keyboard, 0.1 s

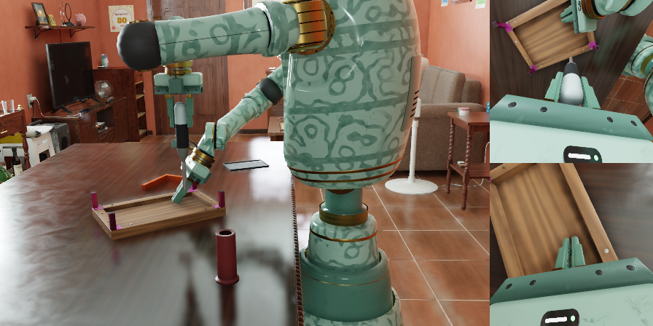R -206 457 1357, -55 81 -18, -31 1 95, 4. L -164 217 1236, 0 100 2, 100 0 -7, 32. Base. Camera 483, -1 26 97, 100 3 0

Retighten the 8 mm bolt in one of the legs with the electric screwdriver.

R> z3 L> d16 f1 w8 x9
